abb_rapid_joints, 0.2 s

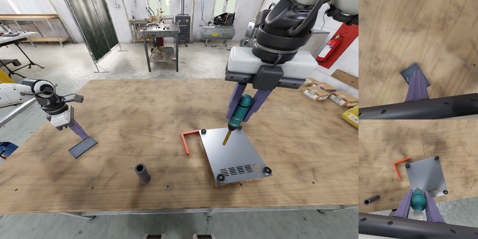R joints 118 42 -89 113 -71 99 -92, 399 -165 321, 13 -4 -99, -26 -96 0, 33. L joints 103 60 -122 74 -76 72 -48, 504 462 84, 0 -2 -100, -85 -53 1, 0. Torso joints 340. Base. Head 0 45. Camera 151 0 551, 71 0 -71, 0 -100 0
T_ROB_R: MoveAbsJ [117.6,41.7,-88.5,113.2,-70.9,99.4,-92.0], vmax, fine, tool0;
T_ROB_R: g_MoveTo 33.0;
T_ROB_L: MoveAbsJ [102.7,59.7,-121.9,74.0,-76.4,71.8,-47.8], vmax, fine, tool0;
T_ROB_L: g_MoveTo 0.0;
Set_torso [339.7];
Set_base [0.0,0.0,0.0];
Set_head [0.0,45.1];

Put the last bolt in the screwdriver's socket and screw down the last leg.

T_ROB_R: MoveAbsJ [117.7,41.7,-88.5,113.1,-70.8,99.5,-92.0], vmax, fine, tool0;
T_ROB_R: g_MoveTo 0.4;
T_ROB_L: MoveAbsJ [99.9,58.3,-120.9,64.1,-75.4,72.8,-55.1], vmax, fine, tool0;
T_ROB_L: g_MoveTo 0.1;
Set_base [0.1,0.0,0.0];
